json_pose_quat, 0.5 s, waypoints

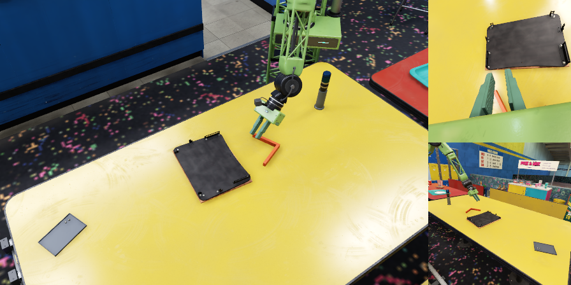R 977 -144 908, 55 -44 -71, -66 -75 -5, 22. Base. Camera 1991 -79 1971, -66 -15 -73, -19 98 -3
{"arm": {"position": [0.977, -0.144, 0.908], "rotation": [0.114, 0.862, -0.336, 0.362], "gripper": 0.022}, "base": [0.000, 0.000, 0.000]}

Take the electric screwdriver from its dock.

{"arm": {"position": [0.900, -0.088, 0.973], "rotation": [0.103, 0.850, -0.407, 0.318], "gripper": 0.034}}
